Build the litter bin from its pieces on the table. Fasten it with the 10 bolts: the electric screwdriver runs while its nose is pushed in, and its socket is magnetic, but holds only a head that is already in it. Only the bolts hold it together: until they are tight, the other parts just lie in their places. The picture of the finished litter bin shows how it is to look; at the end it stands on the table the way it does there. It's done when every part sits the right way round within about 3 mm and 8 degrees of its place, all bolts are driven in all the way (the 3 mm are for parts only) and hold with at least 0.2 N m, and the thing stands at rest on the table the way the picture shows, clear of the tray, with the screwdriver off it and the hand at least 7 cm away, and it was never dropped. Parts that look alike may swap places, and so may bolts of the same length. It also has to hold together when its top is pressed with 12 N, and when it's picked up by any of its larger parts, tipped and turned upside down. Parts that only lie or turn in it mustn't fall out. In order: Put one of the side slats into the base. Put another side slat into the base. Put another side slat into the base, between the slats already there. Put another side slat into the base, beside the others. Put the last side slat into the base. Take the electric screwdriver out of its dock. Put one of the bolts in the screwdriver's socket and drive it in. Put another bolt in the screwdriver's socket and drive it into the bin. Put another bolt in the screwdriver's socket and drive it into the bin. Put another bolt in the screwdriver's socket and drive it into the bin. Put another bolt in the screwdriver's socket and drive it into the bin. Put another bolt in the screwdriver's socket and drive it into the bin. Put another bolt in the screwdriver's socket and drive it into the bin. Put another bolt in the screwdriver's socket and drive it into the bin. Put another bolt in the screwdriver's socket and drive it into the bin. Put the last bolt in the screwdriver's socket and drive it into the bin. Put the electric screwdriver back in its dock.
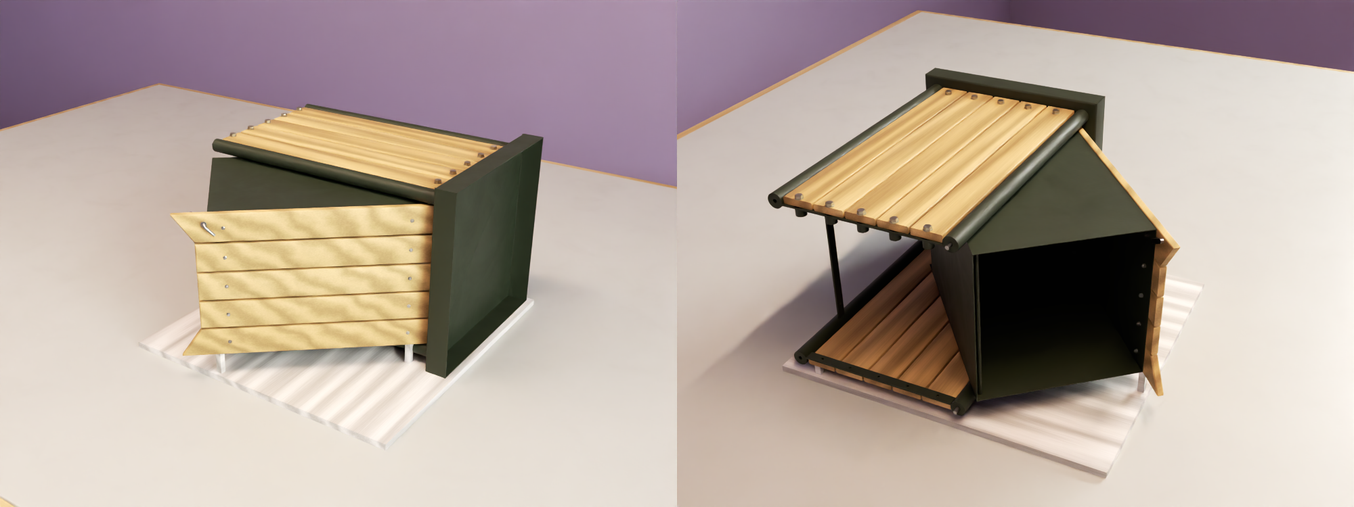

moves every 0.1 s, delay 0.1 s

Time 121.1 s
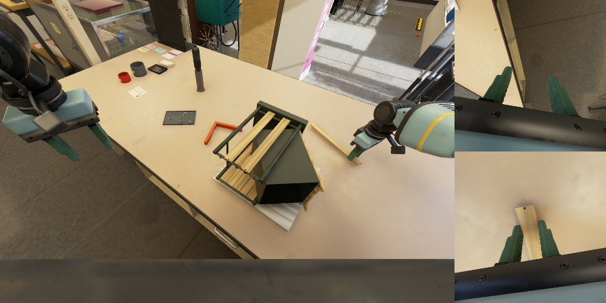C552 R622636351501600499412500452025e620556279 L425576309500600500413500450056e366535262 E500552

R482467499500506501500
R474467500500509500500
R470465500500511500500e502482500
R469464500500511500500
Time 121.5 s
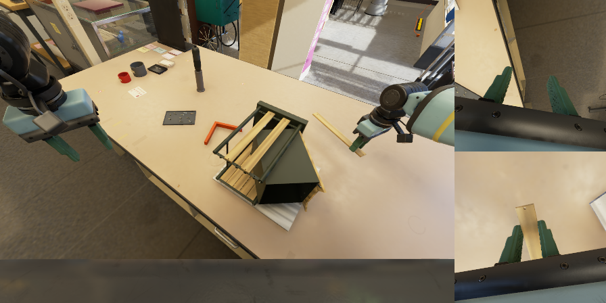C552 R614621351501600500409500460025e624549277 L425576309500600500413500450056e366535262 E500552

R468465501500511500500
R468467501499511501500
R467466501499511501500
R467466500500511500500
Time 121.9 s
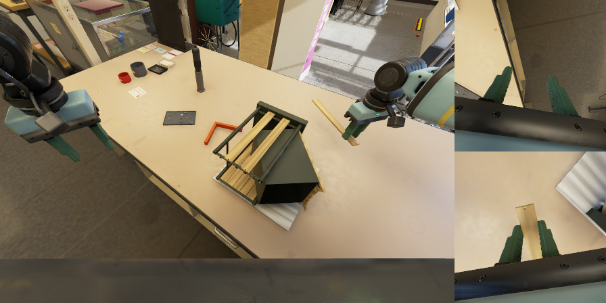C552 R600606351500600500403500476025e623543278 L425576310500600500413500450056e366535262 E500552

R466466500500511500500e490483509
R464467500500511500500
R463470500500511500500
R462475496499511500500
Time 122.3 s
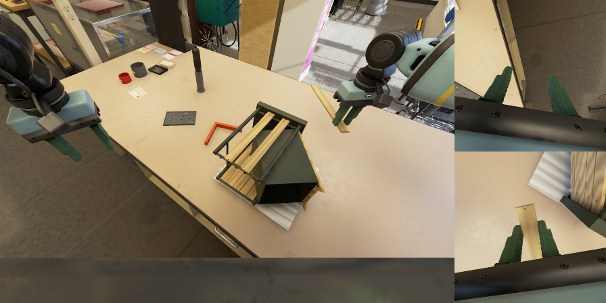C552 R583591352500600500400500495025e617536284 L425577310500600500413500450056e366535262 E500552

R461476492500512501500
R459481488500512501500e489488508
R459486487500512500500
R457490485500512500500
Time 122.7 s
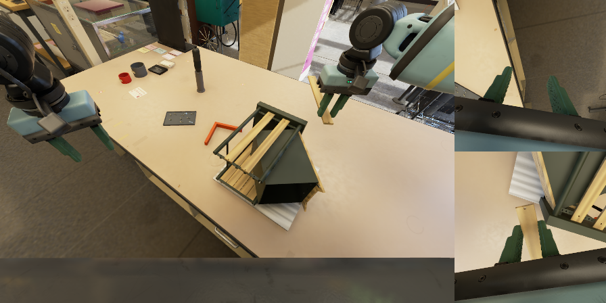C552 R568582348500600499401500511025e614532286 L425577310500600500413500450056e366535262 E500552

R456493482500511500500
R456496480500511500500
R455498479500511501500e483494510
R455500479499511501500
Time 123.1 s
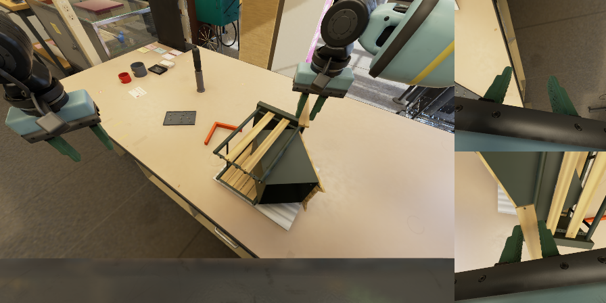C552 R546578339500600500405500530025e605529291 L425576310500600500413500450056e366535262 E500552

R455502479499511500500
R456502479500511500500
R458501479500511501500e477495510
R461500480500511501500
